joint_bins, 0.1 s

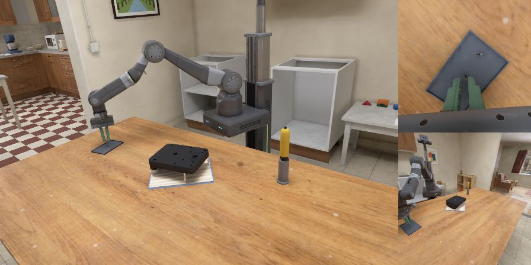R joints 14 69 45 5 66 -90, 719 -210 49, 2 9 -100, 96 -27 0, 11. Torso joints 449. Base. Camera 958 1207 630, -45 -80 -40, -85 52 -8

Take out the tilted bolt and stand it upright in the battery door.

129 129 127 128 128 127 26 128 128 128 128
